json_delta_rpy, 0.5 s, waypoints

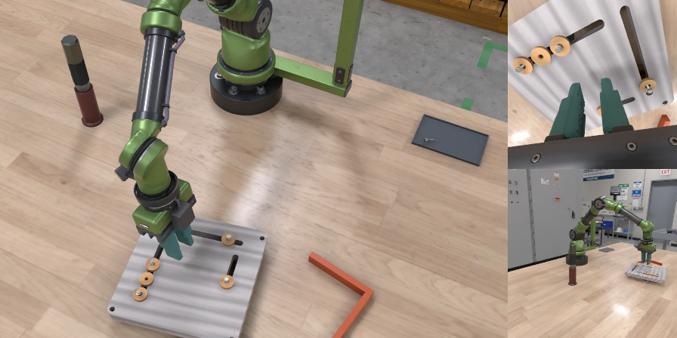R 489 118 99, 1 17 -99, -100 7 0, 22. Camera 917 466 957, -57 -28 -77, -44 90 1

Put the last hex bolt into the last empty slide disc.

{"arm": {"position": {"x": -86.2, "y": 51.6, "z": 5.6}, "rotation": {"roll": -10.9, "pitch": 1.2, "yaw": -23.2}}}
